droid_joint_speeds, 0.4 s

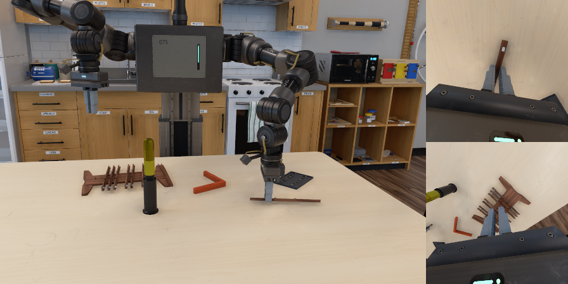R joints 121 38 -118 118 -72 17 12, 474 -271 287, 1 0 -100, -43 -90 -1, 8. L joints 83 30 -116 76 -60 1 -137, 567 298 20, 0 0 -100, -100 8 0, 10. Torso joints 754. Base. Camera 1627 39 503, -96 7 -27, 6 100 2

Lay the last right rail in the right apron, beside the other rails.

[0.00, 0.00, 0.00, 0.00, 0.00, 0.00, 0.00, 0.92, 0.07, 0.02, 0.02, 0.06, -0.06, 0.02, 0.03, 1.00, 0.000, 0.000, 0.000, 0.000]
